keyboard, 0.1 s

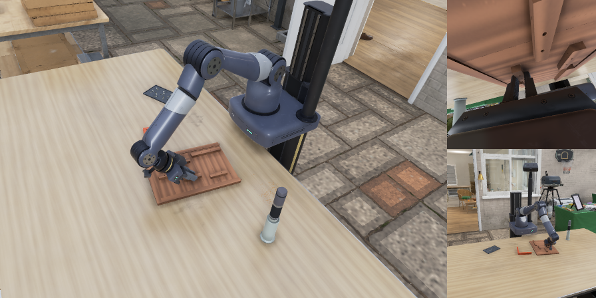R -42 855 775, 65 70 28, -40 0 91, 15. Base. Camera 1641, 6 68 73, 100 -8 0

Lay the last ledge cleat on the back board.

> z15
